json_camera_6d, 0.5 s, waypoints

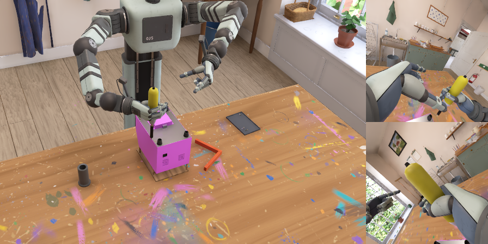R -61 -58 1420, 94 -22 27, 35 64 -69, 0, tips 12 47 97, 17 38 103, 4 33 100, -10 35 101. L 21 -134 1419, -86 49 -16, -46 -59 66, 61, tips 12 11 103, 13 -89 104, 5 -37 62, -8 -34 55. Base. Camera 1218, 7 -77 -63
{"right": {"position": [-0.061, -0.058, 1.420], "rotation": [0.026, -0.738, -0.674, 0.349, 0.639, -0.686], "gripper": 0.000, "thumb": [0.012, 0.047, 0.097], "index": [0.017, 0.038, 0.103], "middle": [0.004, 0.033, 0.100], "ring": [-0.010, 0.035, 0.101]}, "left": {"position": [0.021, -0.134, 1.419], "rotation": [-0.232, -0.643, -0.730, -0.462, -0.588, 0.664], "gripper": 0.061, "thumb": [0.012, 0.011, 0.103], "index": [0.013, -0.089, 0.104], "middle": [0.005, -0.037, 0.062], "ring": [-0.008, -0.034, 0.055]}, "base": [0.000, 0.000, 0.000]}

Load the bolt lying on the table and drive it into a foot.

{"right": {"position": [-0.035, -0.059, 1.429], "rotation": [0.037, -0.741, -0.670, 0.345, 0.639, -0.687], "gripper": 0.000, "thumb": [0.016, 0.064, 0.086], "index": [0.015, 0.022, 0.094], "middle": [0.005, 0.032, 0.100], "ring": [-0.009, 0.033, 0.099]}, "left": {"position": [0.021, -0.134, 1.419], "rotation": [-0.231, -0.643, -0.730, -0.462, -0.588, 0.664], "gripper": 0.061, "thumb": [0.012, 0.011, 0.103], "index": [0.013, -0.089, 0.104], "middle": [0.005, -0.037, 0.062], "ring": [-0.008, -0.034, 0.055]}, "base": [0.000, 0.001, 0.001]}
